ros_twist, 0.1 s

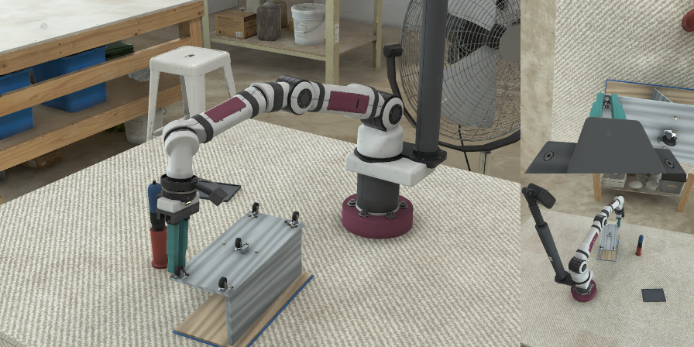R 592 -93 141, 15 0 -99, -98 -14 -15, 13. Camera 1475 824 887, -71 -57 -41, -61 79 -3

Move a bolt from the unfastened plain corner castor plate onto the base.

twist: {linear: {x: 0.000, y: 0.000, z: 0.000}, angular: {x: 0.00, y: 0.00, z: 0.00}}
gripper: {position: 0.010}
